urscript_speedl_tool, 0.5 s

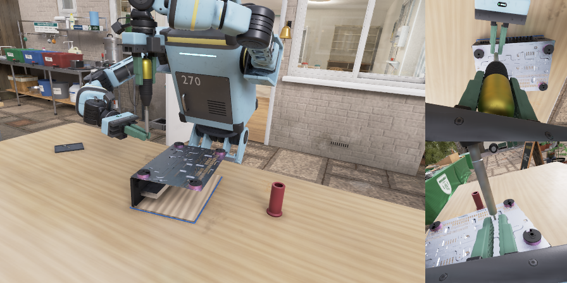R -192 278 776, 87 19 -44, -45 0 -89, 9. L -183 110 771, 0 100 -1, 55 0 83, 36. Base. Camera 480, 2 35 94, 100 -5 0

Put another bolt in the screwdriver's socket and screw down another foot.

speedl(in_tool([-0.002, -0.002, -0.030, 0.00, -0.02, 0.05]), a=5) # right
rq_move(233) # right
speedl(in_tool([-0.016, 0.000, -0.028, 0.01, 0.00, -0.05]), a=5) # left
rq_move(254) # left
set_base([0.000, 0.000, 0.000])
